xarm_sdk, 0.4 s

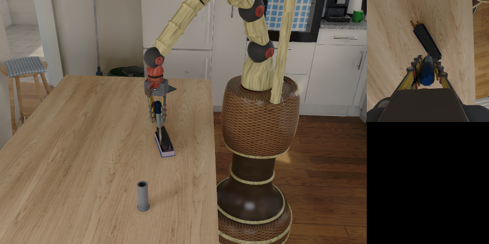R 497 343 176, -4 -6 -100, -97 23 3, 29. Base. Camera 329 1735 944, 4 -87 -49, -100 -5 1
arm.set_servo_cartesian([496.9, 343.0, 175.7, 178.5, -3.6, -103.0])
arm.set_gripper_position(184)
base.move(0.0, 0.0, 0.0)

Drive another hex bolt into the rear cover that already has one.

arm.set_servo_cartesian([497.8, 342.0, 175.6, 178.3, -3.8, -103.0])
arm.set_gripper_position(94)
